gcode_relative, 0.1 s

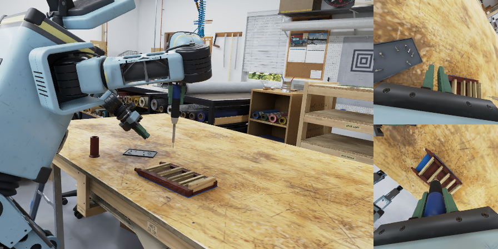R 470 -213 302, 0 0 -100, 87 -49 0, 32. L 509 29 112, 64 -35 -68, 0 -89 46, 10. Base. Camera -310 -1119 447, 67 72 -19, 74 -67 6

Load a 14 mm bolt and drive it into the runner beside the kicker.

T1 G91 G1 X-5.7 Y-16.9 Z-5.5 A0.0 B0.0 C0.0 S0.1
T2 G91 G1 X1.1 Y7.0 Z-4.5 A0.0 B5.8 C3.4 S10.0
